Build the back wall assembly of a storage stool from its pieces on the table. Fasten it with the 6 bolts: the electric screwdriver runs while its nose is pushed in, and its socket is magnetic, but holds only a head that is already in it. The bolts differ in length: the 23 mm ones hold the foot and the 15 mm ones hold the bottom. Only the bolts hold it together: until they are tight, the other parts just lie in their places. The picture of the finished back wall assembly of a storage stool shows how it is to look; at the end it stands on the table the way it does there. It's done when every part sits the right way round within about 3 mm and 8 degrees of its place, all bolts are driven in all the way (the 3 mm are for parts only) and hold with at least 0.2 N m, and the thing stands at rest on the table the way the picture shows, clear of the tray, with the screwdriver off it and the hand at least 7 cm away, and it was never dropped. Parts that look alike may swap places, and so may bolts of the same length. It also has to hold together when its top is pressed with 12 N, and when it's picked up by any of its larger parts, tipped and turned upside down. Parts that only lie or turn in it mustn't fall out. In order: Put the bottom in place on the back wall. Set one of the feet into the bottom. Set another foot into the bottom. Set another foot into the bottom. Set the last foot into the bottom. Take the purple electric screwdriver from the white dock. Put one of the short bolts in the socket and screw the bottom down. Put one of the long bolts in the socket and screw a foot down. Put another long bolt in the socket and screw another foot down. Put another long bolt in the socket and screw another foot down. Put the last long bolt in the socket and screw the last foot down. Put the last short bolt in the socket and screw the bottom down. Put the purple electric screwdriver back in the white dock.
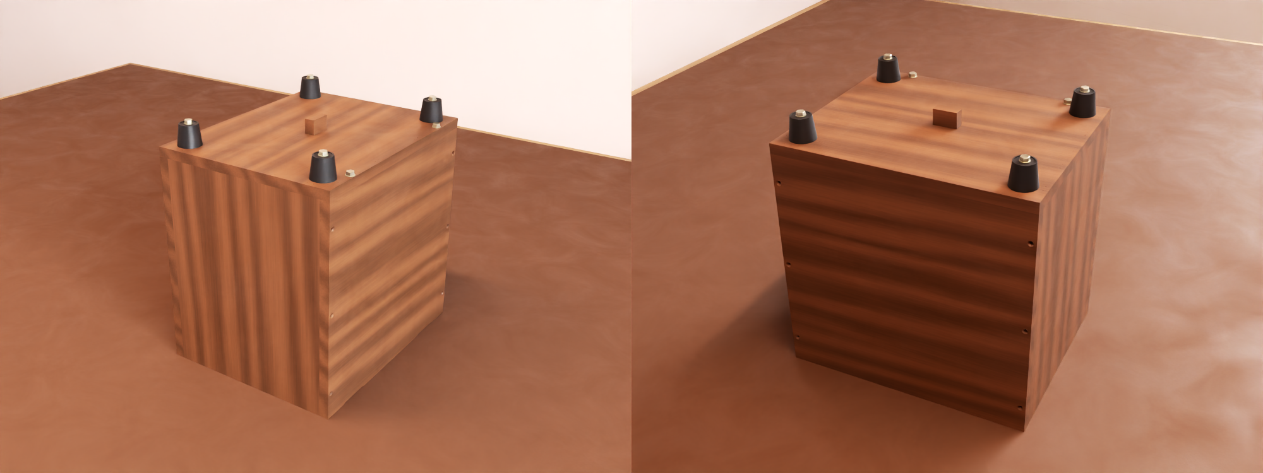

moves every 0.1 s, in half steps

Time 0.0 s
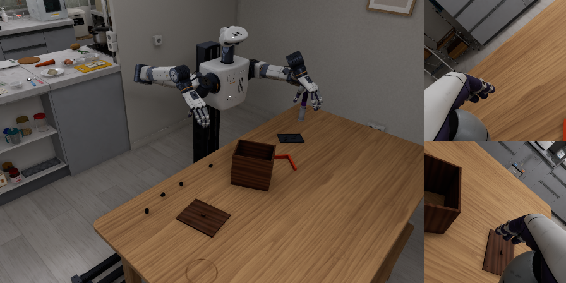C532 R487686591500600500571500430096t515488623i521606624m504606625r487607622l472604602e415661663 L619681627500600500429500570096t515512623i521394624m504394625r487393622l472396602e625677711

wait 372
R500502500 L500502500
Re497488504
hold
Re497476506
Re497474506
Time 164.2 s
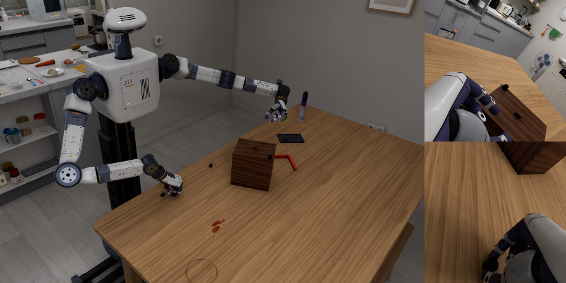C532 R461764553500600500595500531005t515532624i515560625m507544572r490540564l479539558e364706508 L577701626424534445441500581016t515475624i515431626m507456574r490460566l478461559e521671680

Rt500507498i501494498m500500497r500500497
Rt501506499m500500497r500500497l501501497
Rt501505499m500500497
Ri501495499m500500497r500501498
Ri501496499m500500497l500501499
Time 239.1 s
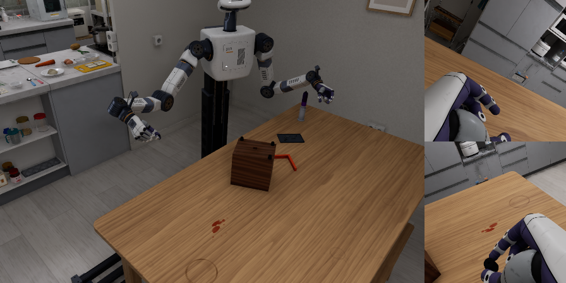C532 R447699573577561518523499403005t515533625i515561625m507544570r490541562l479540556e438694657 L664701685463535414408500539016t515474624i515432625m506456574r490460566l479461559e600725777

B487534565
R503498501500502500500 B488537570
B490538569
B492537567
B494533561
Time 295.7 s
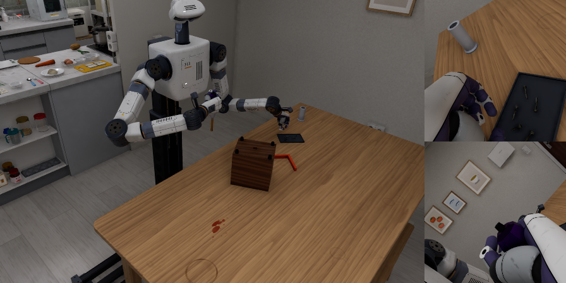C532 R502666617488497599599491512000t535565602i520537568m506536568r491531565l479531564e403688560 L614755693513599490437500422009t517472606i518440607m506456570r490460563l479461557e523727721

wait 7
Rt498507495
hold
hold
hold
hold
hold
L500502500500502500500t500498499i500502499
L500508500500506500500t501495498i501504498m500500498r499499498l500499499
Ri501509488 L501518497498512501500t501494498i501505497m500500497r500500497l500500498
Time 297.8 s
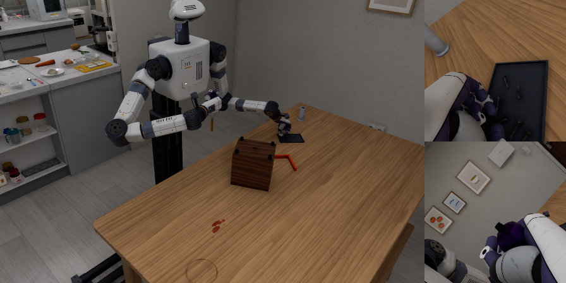C532 R502666617488497599599491512000t535565602i520537568m506536568r491531565l479531564e403688560 L616766691508599485421497439005t518467606i518439608m506457574r490460564l479461559e521726727

L501526497r500500502
L500518500r500499501e499498507
Lr500499501
L500502500
L498502501
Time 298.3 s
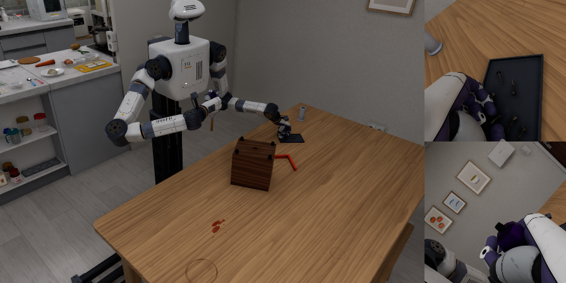C532 R502666617488497599599491512000t535565602i520537568m506536568r491531565l479531564e403688560 L616769691508598484420497440005t518467606i518439608m506457574r490460566l479461559e522725728

hold
hold
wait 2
Rm500509488
hold
L500502500
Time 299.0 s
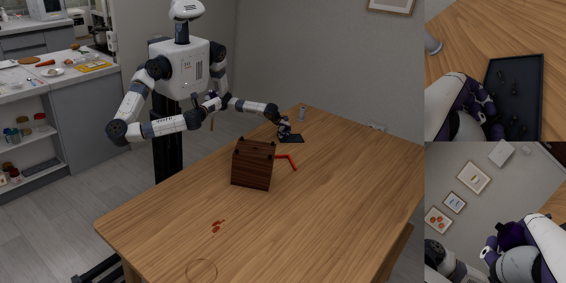C532 R502666617488497599599491512000t535565602i520537568m506536568r491531565l479531564e403688560 L616769691508598484420497440005t518467606i518439608m506457574r490460566l479461559e521725728

L500502500500506500500i499499500
L499502498500516500500
L497502499500526500500
L496500497500530500500
L496500497500532500500
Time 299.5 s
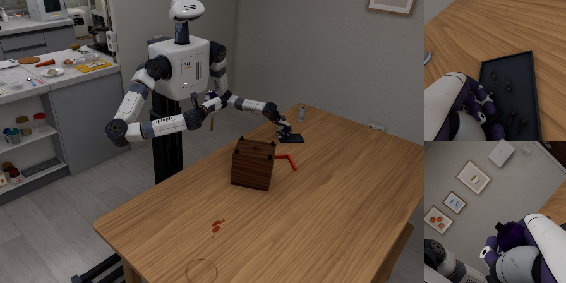C532 R502666617488497599599491512000t535565602i520537568m506536568r491531565l479531564e403688560 L615769690505599484411497455005t518467606i518438608m506457574r490460566l479461559e521724734

L496502497498532501500
L497502499498532501500
L496500500498532501500
Rm499509489 L497502499500526500500i500501501
L497502499500516500500
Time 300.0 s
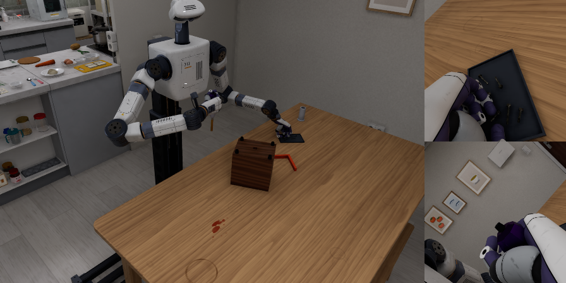C532 R502666617488497599599491512000t535565602i520537568m505536568r491531565l479531564e403688560 L614769690501599483402497479005t518467606i518439608m506457574r490460566l479461559e523720743

Rt499506496
hold
hold
Le470524450
Li500500499
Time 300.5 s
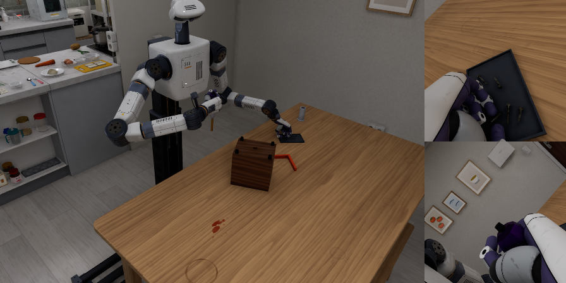C532 R502666617488497599599491512000t535565602i520537568m505536568r491531565l479531564e403688560 L614769690500599483402497480005t518467606i518439609m506457574r490460566l479461559e521721741

L499504498
Rm500509489 L500506500i500502499
Lt500497499i501504499m500500499r500500499l500500499
L500506500t500494497i501506498m500500497r500500497l500500497
L500506500t500492496i501507497l501500497
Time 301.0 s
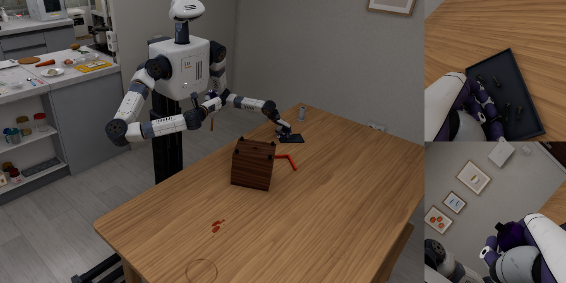C532 R502666617488497599599491512000t535565602i520537568m505536568r491531565l479531564e403688560 L614769690500598483402497480000t518465605i519443606m507457573r490460565l479461558e519723738

L500506500t500494498m500500497r500500497
L500506500t500497500i500502500m500500497r500500497l501499498
Lt500500501m500500497r500500497l500500498
L500508500i500500501m500500497r500500497l500500498
Lt500500501m500500497r500500497l500500498
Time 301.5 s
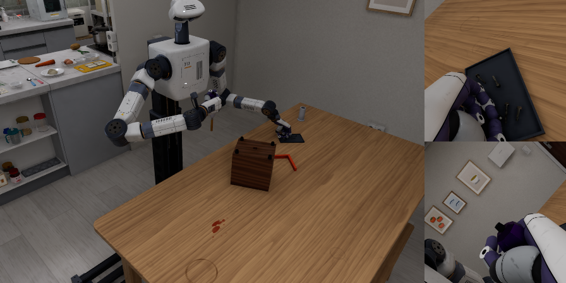C532 R501666617488497599599491512000t535565602i520537568m505536568r491531565l479531564e403688560 L614770690501598483402497480000t518461604i519447605m507456568r490460560l479461554e519723737

Ri501509487 Lt500501501i500499502m500499498r500499498l500499499
Lr499499500
L498510501m500500501l500499501
Lt500498500i500500501m500501502r500500502l500500502
hold
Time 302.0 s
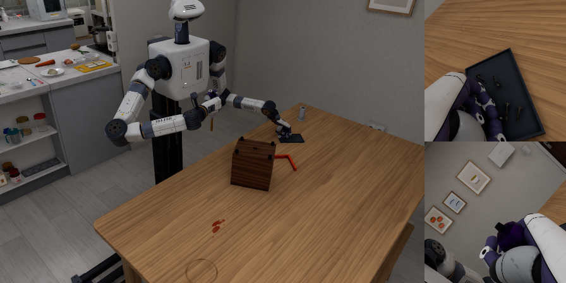C532 R501666617488497599599491512000t535565602i520537568m505536568r491531565l479531564e403688560 L614770690501598483402497480000t518461604i520447605m507456568r490459560l479460555e519723738

Li500501501m500500501
hold
hold
hold
hold
Le473520449
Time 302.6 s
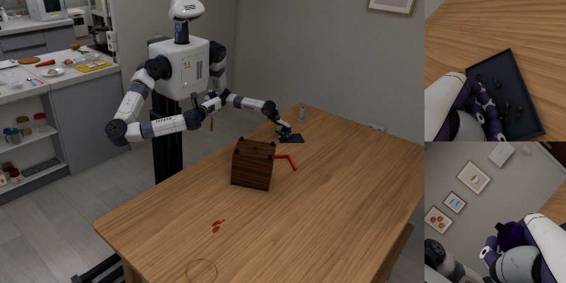C532 R501666617488497599599491512000t535565602i520537568m505536568r491531565l479531564e403688560 L614770690501598483402497480000t518461605i520447606m507456568r490459561l479460555e519723738

L500508500
L497504499r500499499l500500499
L499502498t500498499m500500499
L500496500t500497499
L500492500m500500498r500500499
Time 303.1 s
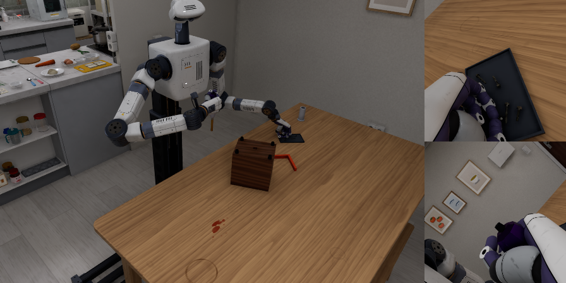C532 R502666617488497599599491512000t535565602i520537568m505536568r491531565l479531564e403688560 L614769690500598483402497480000t518460605i519447607m507456567r490458560l479460554e515726731

Ri501509488 L500486500i500502499l500499499
L500480500t500497499i500503499m500499498r500500498
L501474502m500499498l500499498
L501472502m500499498r499499498
L501472502t500496498i501504498m500500498r499499498l500499498
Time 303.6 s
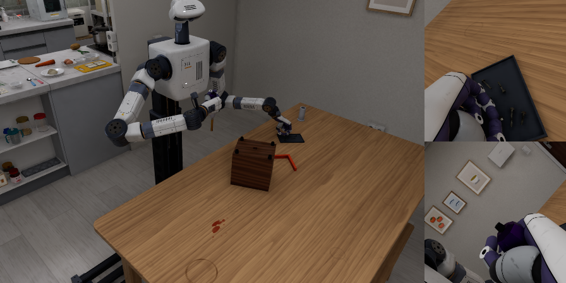C532 R502666617488497599599491512000t535565602i520537568m505536568r491531565l479531564e403688560 L614764690500598483402497480000t518460605i519447607m507455564r490458558l478459552e516725732

Rr498511485 L500478500
Rt498507496 Lm500500499
Lr500499499
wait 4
Rr499511485
hold
Rt499507495
hold
Rm500510489
hold
hold
hold
Lt501496498
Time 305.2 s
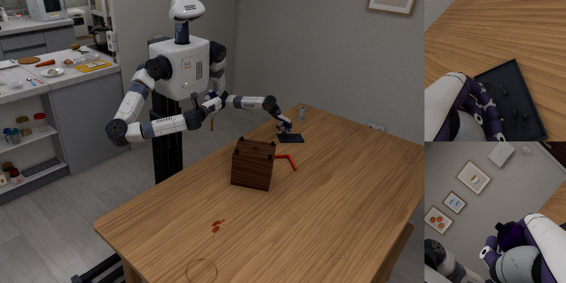C532 R502666617488497599599491512000t535565602i520537568m506536568r491531565l479531564e403688560 L614762690500598483402497480000t518460605i519447607m507455563r490457556l478458551e517725732

hold
hold
hold
Rt498507495
Ri500509488
hold
hold
hold
hold
hold
hold
Ri501509488
hold
hold
hold
hold
Rt499506496
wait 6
Rm500509489
R504498500 L499500498498500501500
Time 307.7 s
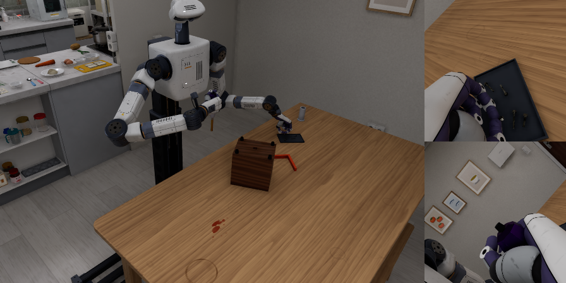C532 R502666617488497599599491512000t535565602i520537568m506536568r491531565l479531564e403688560 L614762690500598483402497480000t518460605i519447607m507455563r490457556l478458551e517725732

R512494498501504502500 L499498494
R528488497505508504500 L498498488494502501500
R543480496506512508500 L493496479488504502500
R562472493509518509500t499506497 L490496472484506504500
R580464490511522512500i501509488r499511485 L488494464480508506500
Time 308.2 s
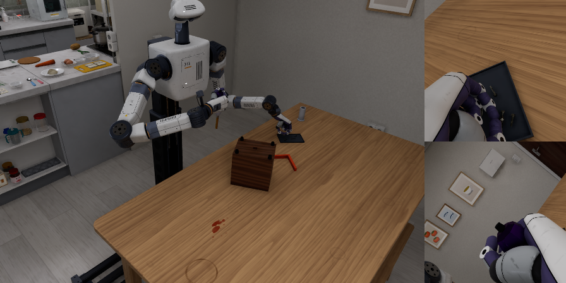C532 R510662616496491600600495504000t535565602i520537568m506536568r491531565l479531564e409689559 L613761686498597476402494482000t518460605i519447607m507455563r490457556l478458551e516725731

R594460489515526515500 L487490453474510507500
R601460490516528517500 L483486446468512508500
R603466489516530517500e566472475 L480484440467512510500
R602474487515528515500e568464474 L477482442465512511500
R605484486515528515500t498507495 L472478442464512512500
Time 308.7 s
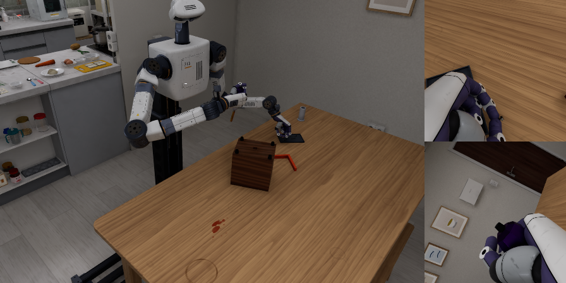C532 R538653613521478595598510481000t535565603i520537568m506536568r491531565l479531564e425685554 L607757670486586450402482496000t518460605i519447607m507455563r490457556l478458551e516726730

R606492487516528517500m499509489 L470478443463510515500
R609496488516530518500 L469474444464510517500
R609500488516530517500 L466472448465508519500e503498510
R608504486516530517500 L464468453463508519500e507494521
R605508486516530517500e588400488 L464466458462506522500
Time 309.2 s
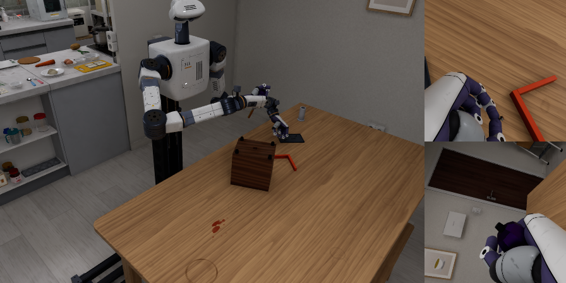C532 R566652610546469583588527462000t535565602i520537568m505536568r491531565l479531564e445670549 L598749656471563428406469511000t518460605i519447607m507455563r490457556l478458551e516726730

R601518486516530518500 L466462461463506524500
R598536485515530519500 L466458461464504526500e496502488
R594548485516530517500 L465456464465504527500e502496508
R591560489516530517500m500509489 L466460470467502528500
R589570494516528518500 L470464477470502529500
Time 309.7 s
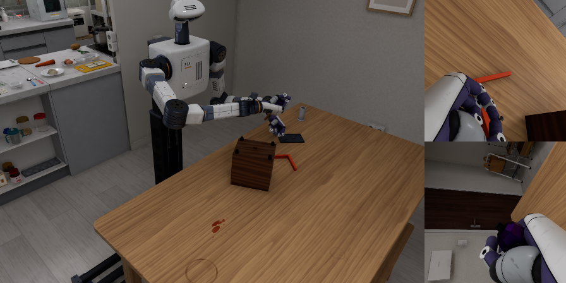C532 R591663606568465565573545448000t535565602i520537568m505536568r491531565l479531564e466660553 L589738646458532415415454525000t518460605i519448607m507455563r490457556l478458551e515726730

R587570498516528518500 L475464482473502526500e495500498
R581568496516528518500 L481468485477500521500e501496511
R568556496513524516500 L485476490482500518500e502494517
R553544497509518513500 L487484493485500515500
R536530499507512510500 L491490496489500510500
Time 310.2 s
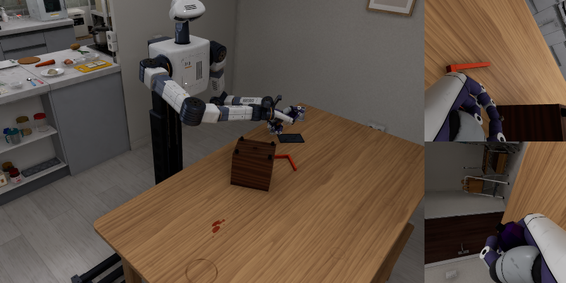C532 R608677605582468547556558442000t535565602i520537568m505536568r491531565l479531564e482662564 L585731643454510412423445534000t518460605i519448607m507455563r490457556l478458551e515726731

R521518498504508507500 L494494497
R508506498502504504500 L496496497499500503500
R502500499
hold
Ri502509488
Lt501496499
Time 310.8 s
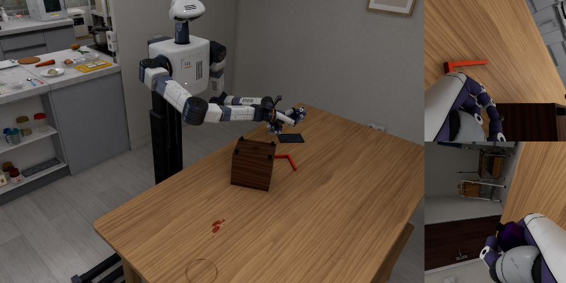C532 R610679604584468544554560441000t535565602i520537568m505536568r491531565l479531564e485663566 L584730643454508412424444534000t518460605i519448607m507455563r490457556l478458551e514726731

R500498500501500502500
hold
hold
Ri501509488
hold
hold
L500500500
hold
hold
hold
Rm500509489
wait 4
Rt499507495
Ri501509487
hold
hold
hold
R500500504
R499504507t498506496r498512486 L501500502499502503500
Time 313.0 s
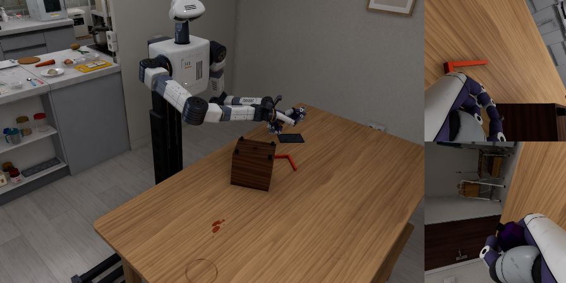C532 R610678604584468544554560441000t536566602i520537568m506536568r491531565l479531564e485663566 L585730643454508412424444534000t518460606i519447607m507455563r490457556l478458551e514726731

R498512517 L501500502498504505500
R494522528498500501500 L500500500498506505500
R492530540e510518515 L500500500498508505500
R490536546497500499500 L498500501499508507500
R488536547497500499500i500509487 L500500500499506507500
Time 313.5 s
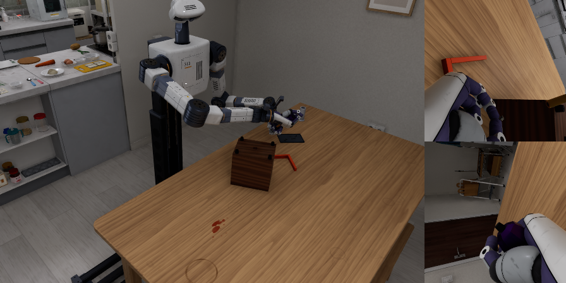C532 R609684612584468545554560441000t535566602i520537568m506536568r491531565l479531564e486667569 L584730643449504414429441539000t518460606i519447607m507455563r490457556l478458551e517725731

R489536544497500499500 L498500501498504505500
R491530539
R492524527t499506497 L500498500
R494516519e505508509
R497510511
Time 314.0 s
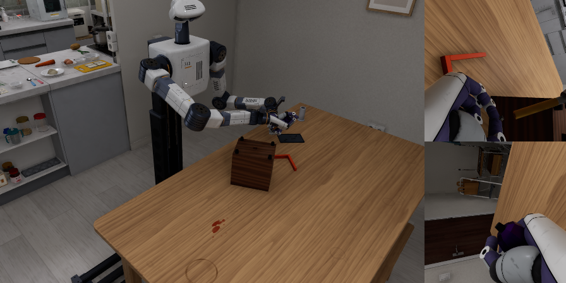C532 R607692620583468545555558440000t535565602i519537568m505536568r491531565l479531564e487674573 L584730643448502415431440541000t518460606i519447607m507455563r490457556l478458551e518725730

R500504504i501509487r499512486
hold
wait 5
Rt499506495i502509487
Lt501496498
hold
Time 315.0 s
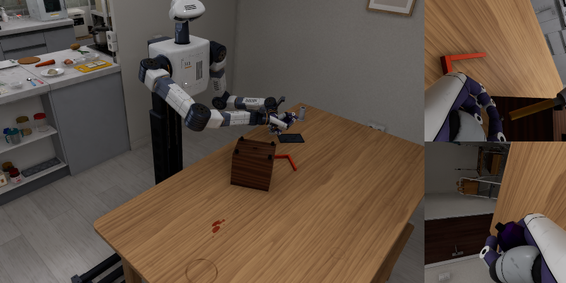C532 R607692621583468545555558440000t536566602i520537568m506536568r491531565l479531564e487674574 L584730643448503415431440541000t518460606i519447607m507455563r490457556l478458551e518725730

Rt498506496
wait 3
Rt498505497
Ri501509488
hold
hold
L500496500502502499500
Rr498512486 L501492502504504498500
L503490501504504498500
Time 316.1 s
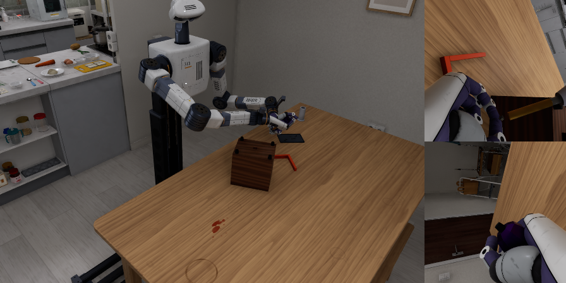C532 R607692620583468545555558440000t535566602i520537568m506536568r491531565l479531564e487674574 L585729643446504416431440541000t518460606i519447607m507455563r490457556l478458551e519725731

L502490499
L500492496502500499500
L500494496
L500496496
L503498496
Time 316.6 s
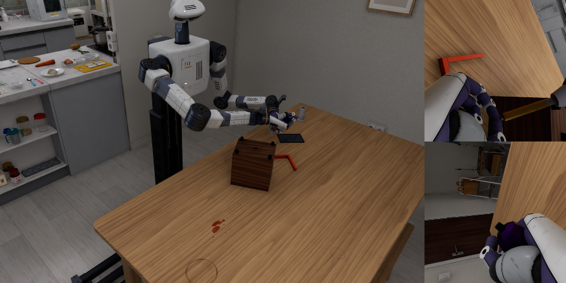C532 R607692620583468545555558440000t535566602i520537568m506536568r491531565l479531564e487674574 L585728642446505416431440540000t518460606i519447607m507455563r490457556l478458551e521725731

L501500497
Rm500509488 L499498498
Ri500509487
L498500496
L498500496502502499500
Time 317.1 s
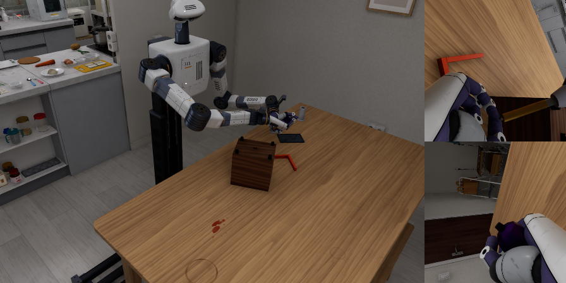C532 R607692620583468545555558440000t535566602i520537568m506536568r491531565l479531564e487674574 L585728642446505416431440540000t518460606i519447607m507455563r490457556l478458551e521725731

L499498498507506496500
Rt499505498 L500496500515512490500
L503496501520518487500
Ri501509488 L504496500526522484500
L504496500527524483500
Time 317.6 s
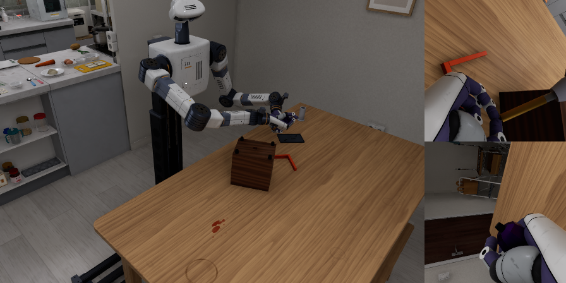C532 R607692621583468545555558440000t535565603i520537568m506536568r491531565l479531564e487674574 L585728642438520424431440540000t519460606i519447607m507455563r490457556l478458551e529722733

Rt499505496m500509489 L504494500526522484500
Rr499512486 L505494502523518488500
L504496503514510493500
L501498502504502498500
R498500501498500501500i502509488 L499500503495498503500
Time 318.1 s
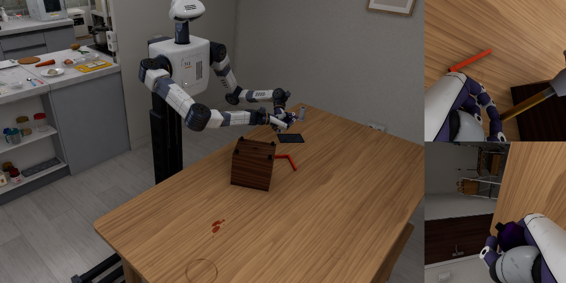C532 R607692621584468545555558440000t535565602i520537568m506536568r491531565l479531564e487674574 L586728643432537436431440539000t519460606i519447607m507455563r490457556l478458551e539718734

L497502504495496503500
Rt498505497 L498504505496498502500
Rm499510489 L497506508
L497506508t500496497
L498504505
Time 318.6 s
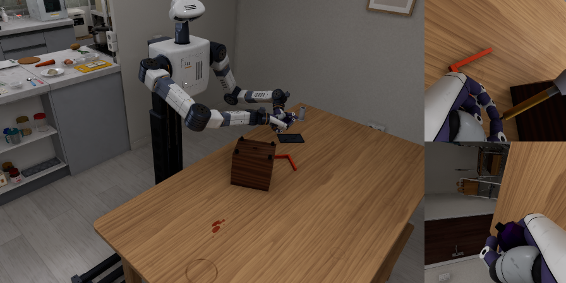C532 R607692621584468545554558440000t535565602i520537568m505536568r491531565l479531564e487674574 L585729644432534434431440540000t519460606i519447608m507455563r490457556l478458551e537719735

hold
hold
Ri501509488 L500500500
hold
hold
hold
Rt499505496
Lt499496498
hold
hold
Rm500510489
hold
hold
Rt498505498r498512487
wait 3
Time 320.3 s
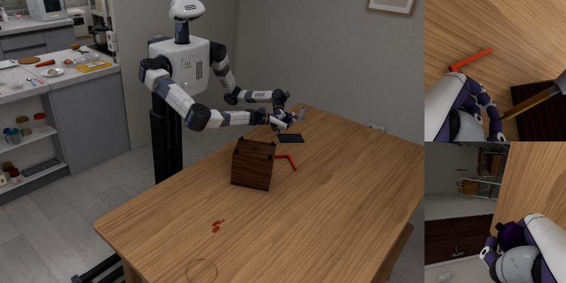C532 R607692621584468545554558440000t535565602i520537568m505536568r491531565l479531564e487674574 L585729644432534434431440540000t518460606i519447608m507455563r490457556l478458551e537719735

Ri500509488
Rr498512486
hold
hold
hold
Ri501509488
Rt499506496r499512486
hold
hold
Ri502509488
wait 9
Ri501509488
hold
hold
hold
hold
hold
Rt498506496
hold
hold
hold
hold
hold
hold
Rm500510490
hold
hold
hold
hold
hold
Rm500509489
Rr498511485
Rt499505496
hold
hold
hold
Lt500498499i500502499
Lt500501500i500499500
Lt500503500i500497500
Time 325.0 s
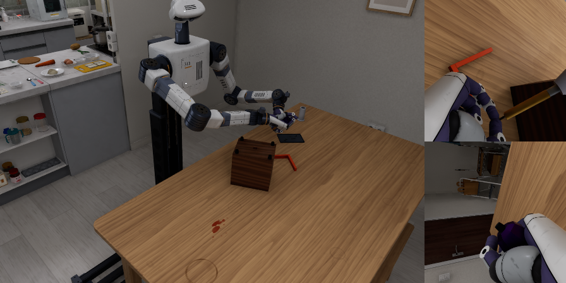C532 R607692621584468545555558440000t535566601i520537568m506536568r491531565l479531564e487674574 L585729644432534434431440540000t518460606i519446608m507455563r490457556l478458551e537719735

Rr499512486 Lt500505500i500495500
Lt500507500i499492500m500501503r500502502l500501502
Lt500505501m500501507r500501503l500501503
Lt500503500m500502507r500502507l501502505
Lm499500506l501501503
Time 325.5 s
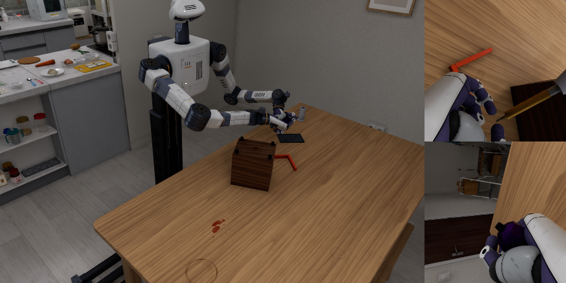C532 R607692621583468545555558440000t535566601i520537568m506536568r491531565l479531564e487674574 L585729644432534434431440540005t518467606i518438608m507457570r490459561l478460555e537719735

Lm499500504r500500502l501502503
Rt498504498 Lm500499503r500500502l501501503
L501500502r500500502
Ri500509488 L502500504m500500501r500501503l500500502
R502496499 L505500509m500500501
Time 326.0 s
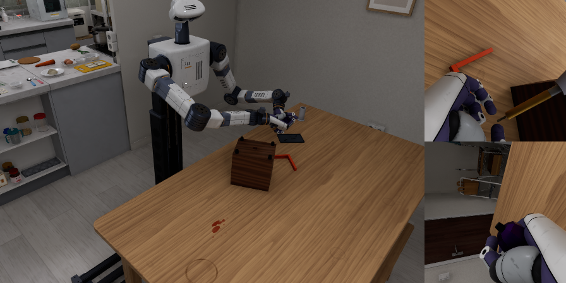C532 R607692621583468545555558440000t535565602i520537568m506536568r491531565l479531564e487674574 L585729644432534434431440540006t518468606i518438608m506456574r490459565l479461559e537719735

R503494496 L507498514i500501500l500500501
R502488490i501509488 L507492514500500496500t500498499i500502499
R499482485498498501500 L505484509501504493500t500496499i500504499m500500497r500500497l500499498
R494470480496496497500 L495472494502508486500t500500501i499500500m500500501r500500501l501500500
R485458476494494497500 L484462479501510481500i500499501m500500501r500500501l500500501
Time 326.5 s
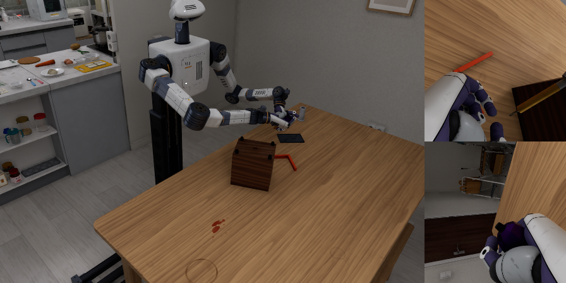C532 R606688618582468547556556440000t535565602i520537568m506536568r491531565l479531564e486672572 L586725646433539437429444542003t518466606i518440607m506457574r490460565l479461559e538718737

R473446474487490493500e472460456 L471452461502514474500
R461434473482484491500 L459446447503516467500
R451426471478480489500 L451446436503518462500
R444420471477480487500r498512486 L448454430504520464500
R437426470476478485500m499509489e432468448 L448464426504520464500
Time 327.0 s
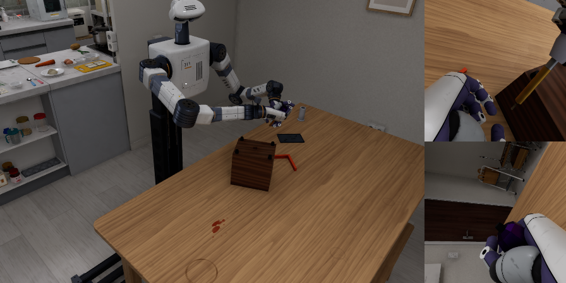C532 R595671611572470563569541440000t535565602i520537568m506536568r491531565l479531564e476662559 L576714632438559448422464552005t518467607i518439608m506456574r490460566l478461560e545717732

R433436467476478485500i502509488 L446472422504520464500
R428452466476478485500 L445480420503518462500
R421466469476478485500 L443486417503520462500
R424480472477478487500t499505497 L449490425503518467500
R433488476480482488500 L459490438502514474500
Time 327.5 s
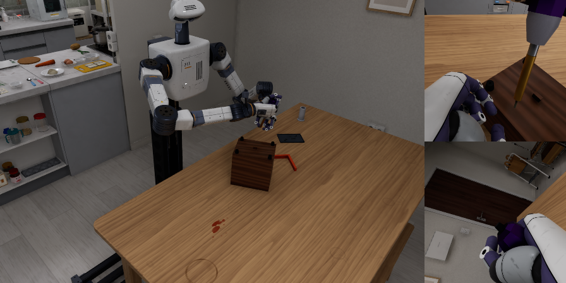C532 R576662604555476580583520449000t535565602i520537568m505536568r491531565l479530564e455665550 L563711613452578459424486564005t518467607i518439608m506456574r490460566l478461560e550716717

R443496478484486490500m500509489 L466492452502510478500
R444498480485488492500 L468494456501510479500
R432504473484484490500 L465494455501510479500
R415506468479480486500i501509488 L465494455501510481500
R408512462478478484500 L472494463502508486500
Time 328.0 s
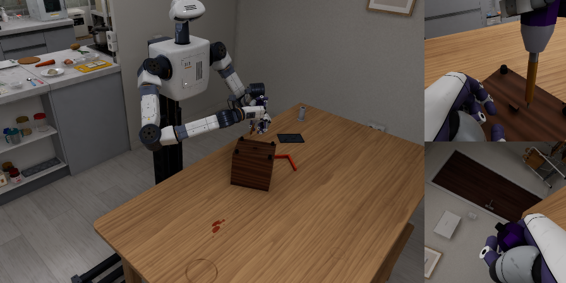C532 R558663598542485589591505458000t535565602i520537568m505536568r491531565l479530564e439692558 L556709602462585464429498570005t518467607i518439608m506456574r490460566l478461560e552716705

R413512464477478483500 L482496473501506488500
R424520472479480486500
R435526475482482487500
R450532481486486491500r499512487 L501500502
R466536486492490493500
